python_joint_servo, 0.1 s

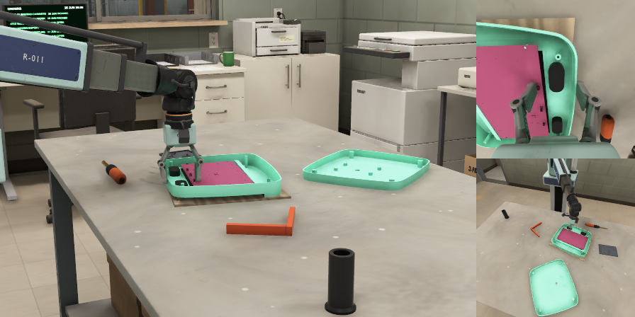R joints -29 77 84 84 -1 -77 -50, 586 290 41, 0 0 -100, -98 19 0, 68. Torso joints 675. Base. Camera 56 -1239 473, 40 89 -23, 91 -41 -1
arm.servo_j([-0.504, 1.350, 0.084, 0.084, -0.020, -1.348, -0.878])
arm.gripper.move(0.068)
torso.move(0.675)
base.move(0.000, 0.000, 0.000)

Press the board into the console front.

arm.gripper.move(0.029)
